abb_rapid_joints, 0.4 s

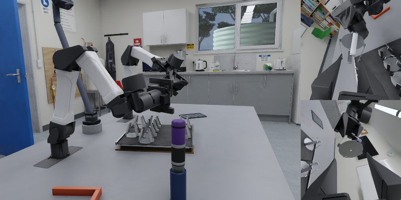R joints 3 12 132 -68 23 105, 414 -106 234, 33 94 9, 1 -10 99, 75. L joints 24 5 107 9 50 108, 414 -15 247, 33 -86 -40, -71 6 -70, 43. Camera 672 -941 344, -34 93 -16, 94 34 -3
T_ROB_R: MoveAbsJ [3.4,12.3,132.2,-68.2,23.5,105.3], vmax, fine, tool0;
T_ROB_R: g_MoveTo 75.0;
T_ROB_L: MoveAbsJ [24.3,5.5,107.2,9.0,49.8,108.1], vmax, fine, tool0;
T_ROB_L: g_MoveTo 42.7;

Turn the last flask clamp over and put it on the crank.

T_ROB_R: MoveAbsJ [3.2,12.4,132.3,-69.2,22.5,105.9], vmax, fine, tool0;
T_ROB_L: g_MoveTo 32.7;
